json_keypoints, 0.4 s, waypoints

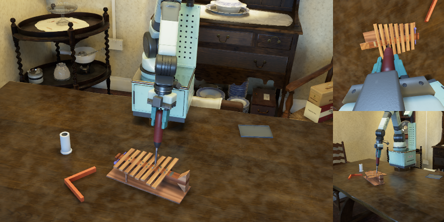R 411 72 239, 18 -4 -98, -25 -97 -1, 32. Camera 1684 339 1072, -84 -16 -51, -21 98 4
{"arm": {"points": [389.8, 76.2, 357.2, 417.3, 97.2, 239.3, 404.4, 46.6, 238.9]}}

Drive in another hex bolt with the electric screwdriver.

{"arm": {"points": [388.9, 76.0, 356.8, 413.3, 81.2, 239.0, 408.4, 61.8, 238.8]}}
